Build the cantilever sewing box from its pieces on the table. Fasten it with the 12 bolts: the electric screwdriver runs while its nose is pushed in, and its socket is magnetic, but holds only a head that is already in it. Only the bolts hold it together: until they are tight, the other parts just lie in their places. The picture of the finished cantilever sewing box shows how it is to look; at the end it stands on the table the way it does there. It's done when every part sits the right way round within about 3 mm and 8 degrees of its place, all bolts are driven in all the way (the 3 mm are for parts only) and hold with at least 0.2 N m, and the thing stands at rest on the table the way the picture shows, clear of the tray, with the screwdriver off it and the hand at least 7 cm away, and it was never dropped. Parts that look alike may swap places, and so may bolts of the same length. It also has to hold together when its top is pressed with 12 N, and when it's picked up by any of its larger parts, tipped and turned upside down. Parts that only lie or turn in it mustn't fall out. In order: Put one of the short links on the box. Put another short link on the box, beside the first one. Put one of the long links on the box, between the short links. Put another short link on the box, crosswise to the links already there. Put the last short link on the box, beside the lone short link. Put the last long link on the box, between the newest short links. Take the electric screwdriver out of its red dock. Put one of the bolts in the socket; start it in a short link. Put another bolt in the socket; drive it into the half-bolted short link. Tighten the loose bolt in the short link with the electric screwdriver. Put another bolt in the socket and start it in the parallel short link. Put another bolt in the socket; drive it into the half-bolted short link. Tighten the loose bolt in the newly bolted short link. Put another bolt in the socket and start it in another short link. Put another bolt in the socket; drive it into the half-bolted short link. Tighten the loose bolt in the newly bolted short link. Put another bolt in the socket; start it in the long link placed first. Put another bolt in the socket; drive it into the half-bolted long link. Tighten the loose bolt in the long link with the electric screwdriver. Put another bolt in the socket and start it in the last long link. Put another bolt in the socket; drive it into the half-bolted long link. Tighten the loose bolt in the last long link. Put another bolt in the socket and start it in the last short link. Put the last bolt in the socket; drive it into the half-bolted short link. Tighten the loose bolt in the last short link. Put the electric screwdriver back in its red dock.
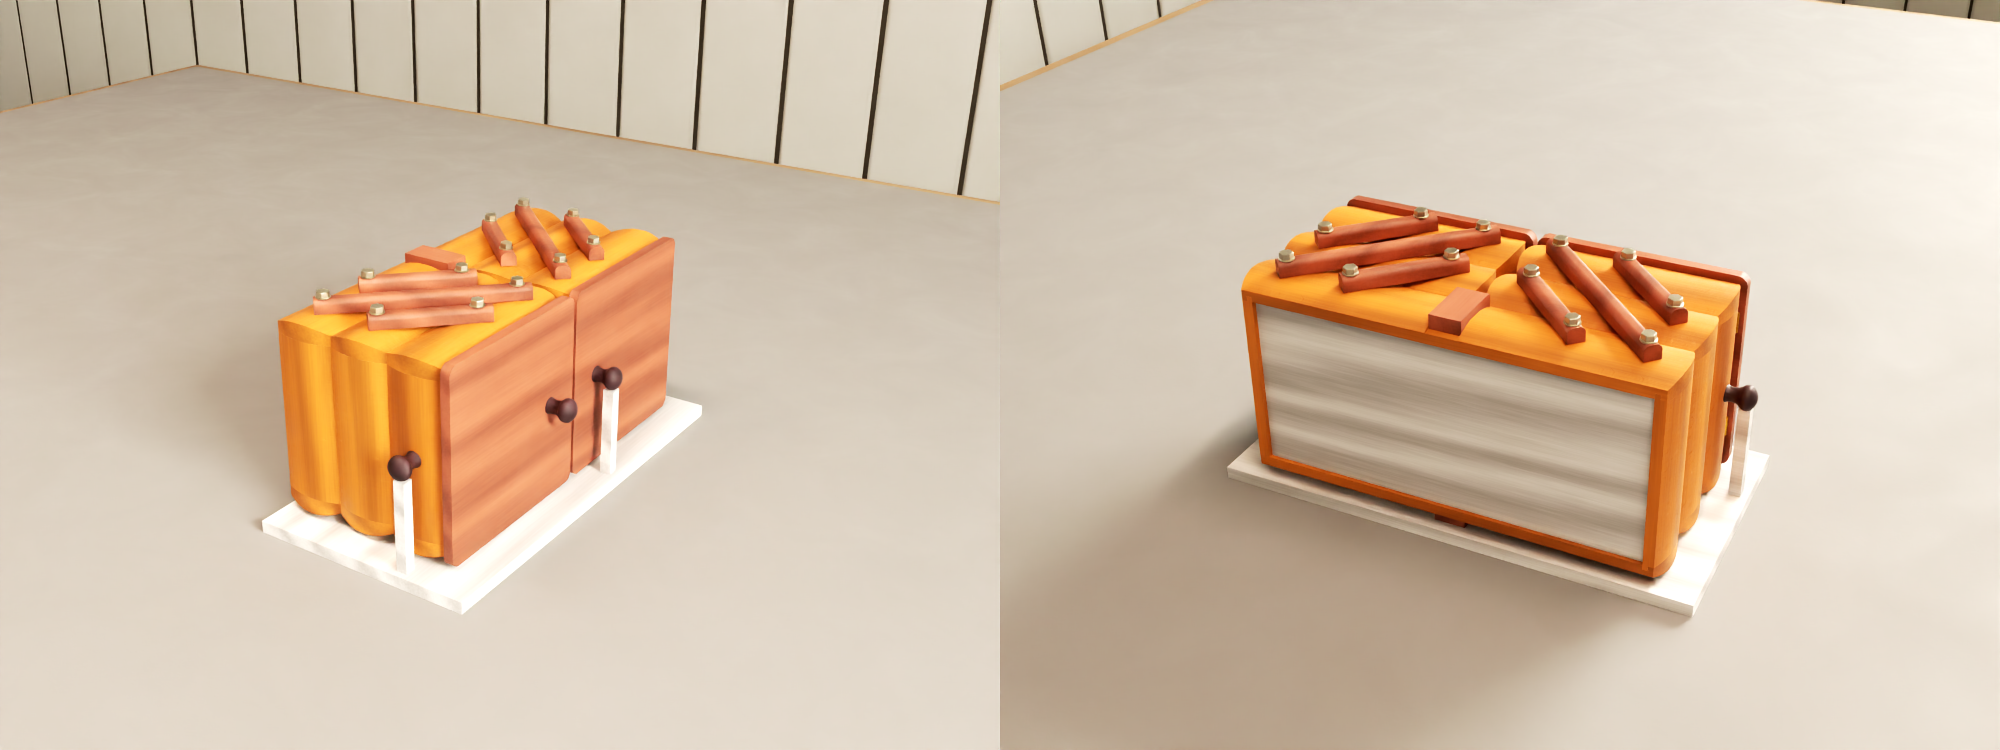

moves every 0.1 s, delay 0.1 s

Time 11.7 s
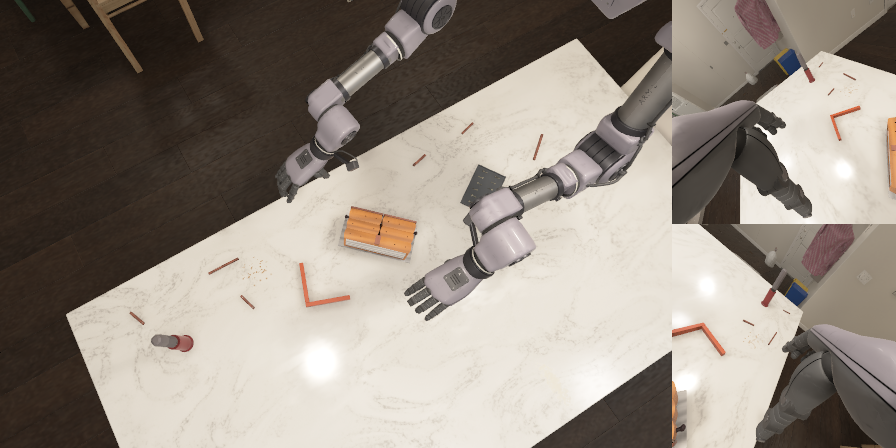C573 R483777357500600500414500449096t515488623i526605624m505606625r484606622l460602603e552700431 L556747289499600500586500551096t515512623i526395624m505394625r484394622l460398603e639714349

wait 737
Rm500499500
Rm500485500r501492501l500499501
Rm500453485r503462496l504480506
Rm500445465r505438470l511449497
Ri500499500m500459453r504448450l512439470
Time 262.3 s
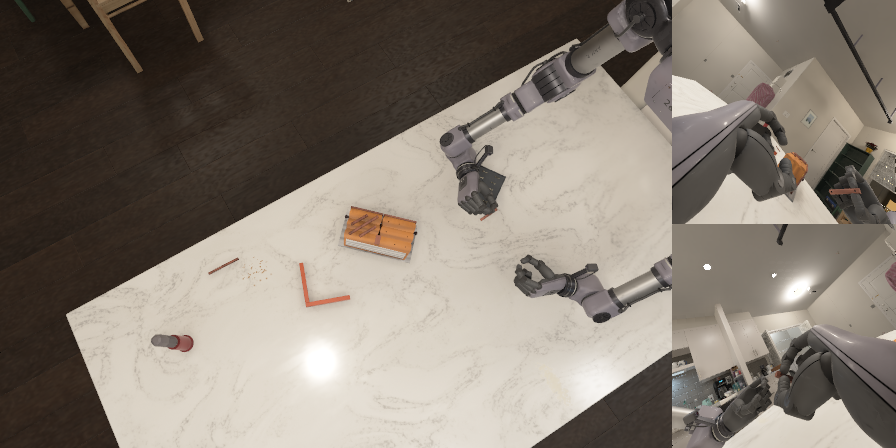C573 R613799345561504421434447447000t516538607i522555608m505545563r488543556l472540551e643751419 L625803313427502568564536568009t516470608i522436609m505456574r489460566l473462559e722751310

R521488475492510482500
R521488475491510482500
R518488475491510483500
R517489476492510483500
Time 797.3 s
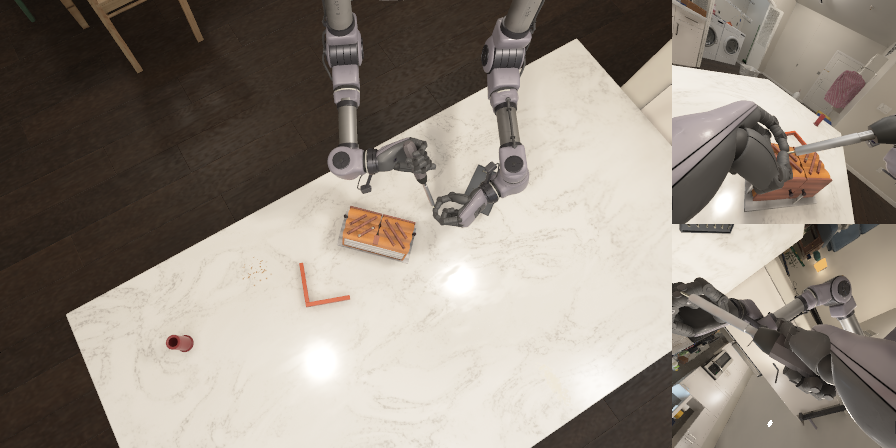C573 R561749355572464440567511573000t563597578i520533577m505529563r490529560l473540571e508752443 L567791346410539517519502598000t516460608i521448609m505456569r489459561l473461556e612753440

R501500499 L510499497t500502500i500497500
L511497498499499501500t500503500i500496500m500500503r500501503l500501502
R499500499501500501500 L509496498498497502500t500503500m500500504r500501504l500501503
R496501498502501502500 L507498499498495502500m500500504l500501503
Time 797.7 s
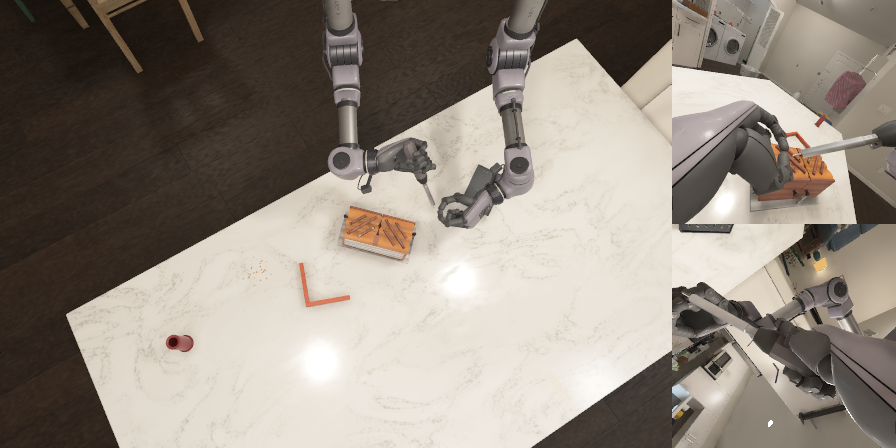C573 R561749355572464440567511574000t563597578i520533577m505529563r490529560l473540571e508752443 L571790345410539517519502598000t516462608i522445609m505456570r489459562l473461556e615753439

R490505494505503504500 L504499499498494503500t500503500i500498500r500500502
R482510489508506506500 L502499499498494503500l500500501
R475513484512508508500 L501499499498495502500m500500501r500500501
R469516480515510511500 Li500499501
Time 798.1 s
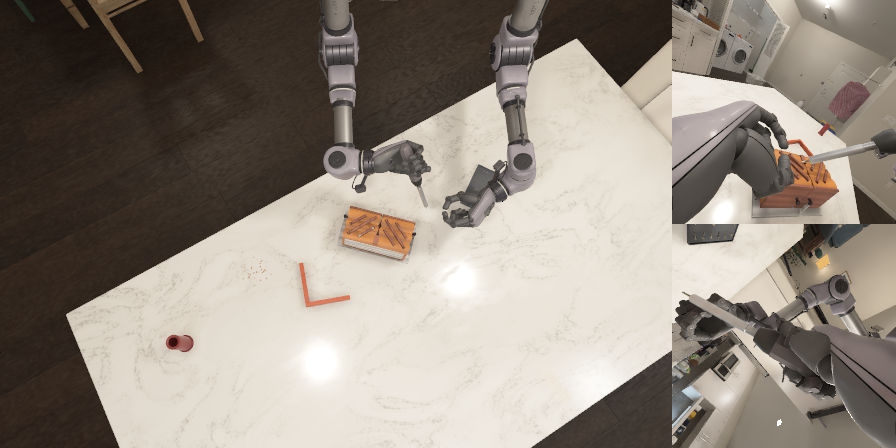C573 R556753351570474434570509571000t563597578i520533577m505529563r490529560l473540571e501753444 L573789344407536507510506599001t516465608i522442609m505456574r489460565l473462559e616753443

R466517479516511512500 L499500500
R464518480517512512500
R465519481517512512500
R468519481516510512500
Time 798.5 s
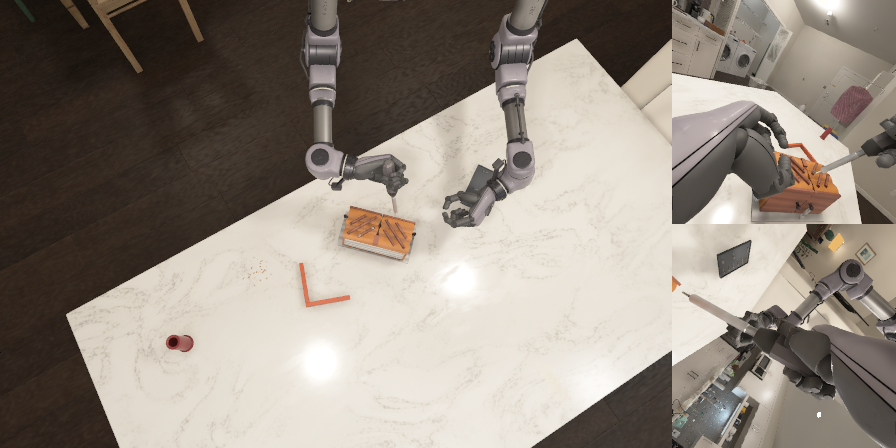C573 R543761343562498422578506562000t563597578i520533577m505529563r490529560l473540571e491753443 L573789344407536506509507599002t516466608i522442610m505456574r489460566l473462559e616753443

R474517482513509510500
R480515487510507507500
R489512494506504504500
R496508498503502502500
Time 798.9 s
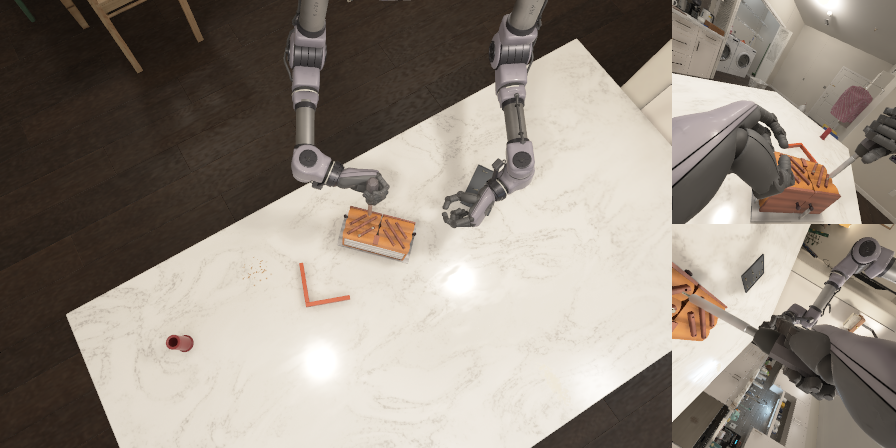C573 R531769336551521416585507553000t563597578i520533577m505529563r490529560l473540571e483751441 L573789344407536506509507599002t516466608i522442610m505456574r489460566l473462559e616753443

R499504499
R500502500
hold
hold
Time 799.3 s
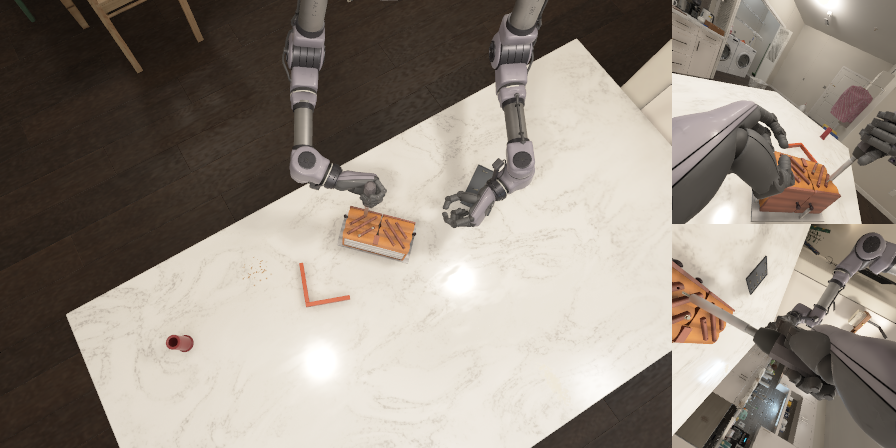C573 R530771336549523416585507552000t563597578i520533577m505529563r490529560l473540571e482751440 L573789344407536506509507599002t516466608i522442610m505456574r489460566l473462559e616753443

hold
R500499500
hold
hold
